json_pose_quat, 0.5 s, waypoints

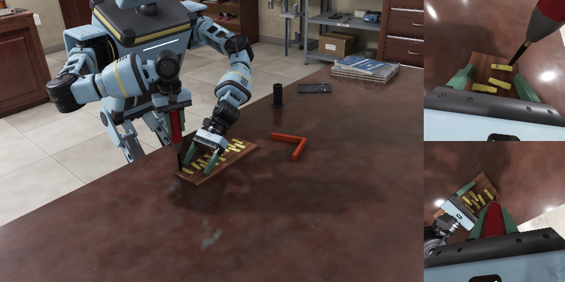R 524 -240 176, -1 -1 -100, -35 -94 1, 33. L 554 -198 27, 3 -77 -63, -100 -4 0, 89. Base. Camera 1437 -889 731, -66 58 -48, 69 72 -8
{"right": {"position": [0.524, -0.240, 0.176], "rotation": [0.005, 0.984, -0.178, -0.002], "gripper": 0.033}, "left": {"position": [0.554, -0.198, 0.027], "rotation": [0.296, 0.653, -0.625, 0.309], "gripper": 0.089}, "base": [0.000, 0.000, 0.000]}

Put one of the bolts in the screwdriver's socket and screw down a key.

{"right": {"position": [0.524, -0.237, 0.178], "rotation": [0.004, 0.984, -0.178, -0.002], "gripper": 0.000}, "left": {"position": [0.553, -0.198, 0.024], "rotation": [0.296, 0.655, -0.625, 0.305]}}
